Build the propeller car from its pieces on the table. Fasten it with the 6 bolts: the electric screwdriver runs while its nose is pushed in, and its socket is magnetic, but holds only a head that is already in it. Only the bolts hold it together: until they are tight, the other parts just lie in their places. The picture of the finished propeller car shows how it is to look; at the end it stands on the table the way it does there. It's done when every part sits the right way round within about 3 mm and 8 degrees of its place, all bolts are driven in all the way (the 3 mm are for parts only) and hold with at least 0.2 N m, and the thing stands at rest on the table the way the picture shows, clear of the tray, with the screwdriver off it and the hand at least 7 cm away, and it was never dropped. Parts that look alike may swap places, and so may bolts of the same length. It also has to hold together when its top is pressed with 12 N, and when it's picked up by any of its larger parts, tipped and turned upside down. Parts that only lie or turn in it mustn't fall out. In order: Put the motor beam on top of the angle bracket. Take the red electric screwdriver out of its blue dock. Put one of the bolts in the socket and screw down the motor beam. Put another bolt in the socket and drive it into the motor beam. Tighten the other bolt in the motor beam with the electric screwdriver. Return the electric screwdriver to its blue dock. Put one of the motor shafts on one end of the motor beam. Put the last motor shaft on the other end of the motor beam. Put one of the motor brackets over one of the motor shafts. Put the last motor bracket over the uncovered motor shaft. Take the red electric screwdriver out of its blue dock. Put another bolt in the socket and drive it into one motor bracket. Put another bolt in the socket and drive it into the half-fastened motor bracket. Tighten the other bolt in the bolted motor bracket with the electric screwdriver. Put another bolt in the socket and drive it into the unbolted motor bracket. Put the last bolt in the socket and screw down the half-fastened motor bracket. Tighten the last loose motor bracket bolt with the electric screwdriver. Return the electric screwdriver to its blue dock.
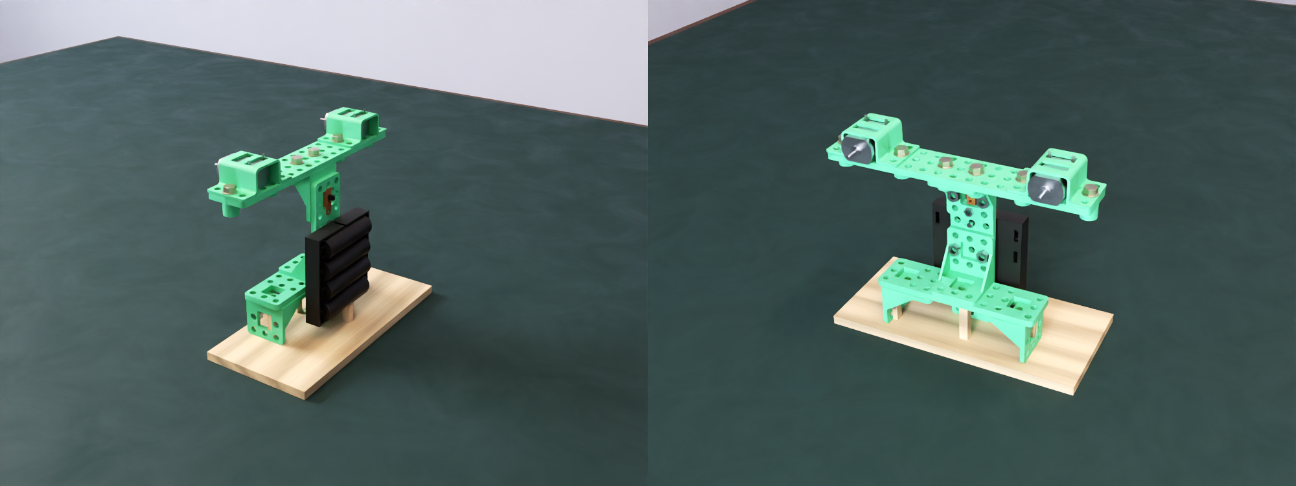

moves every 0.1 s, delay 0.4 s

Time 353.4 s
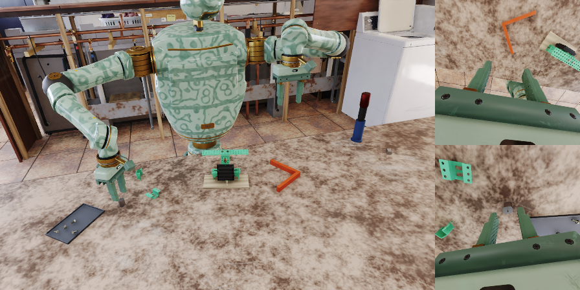C529 R412646436499600500473500404035e364565484 L558588480500600501402500479057e609552528

R501497500508501524500
R500497500508501528500
R499496500508501529500
R500495500508501529500
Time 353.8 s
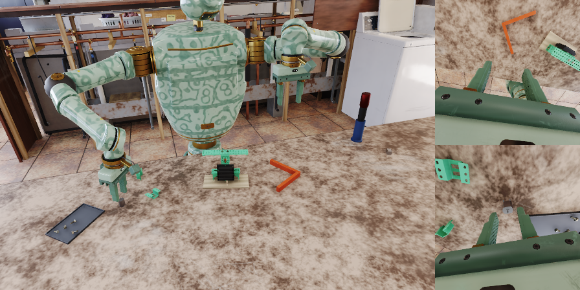C529 R412646436485599505472501404035e368565480 L557588480500600501402500479057e609552528

R500496500508501528500
R500497501507501525500
R500498501505501520500
R500499501504500514500
